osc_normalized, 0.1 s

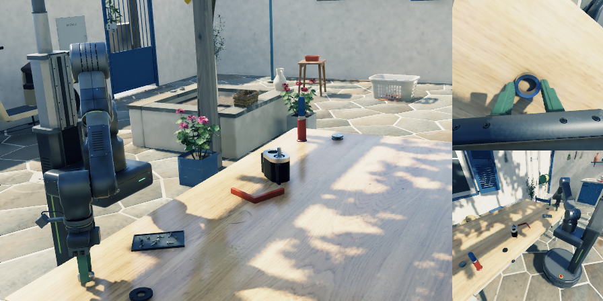R 449 -482 789, 0 0 -100, -63 78 0, 40. Base. Camera 1391 -1274 1441, -52 80 -29, 85 53 -5

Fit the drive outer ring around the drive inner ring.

[0.002, 0.044, 0.070, 0.000, 0.000, 0.000, 0.45, 0.000, 0.000, 0.000]
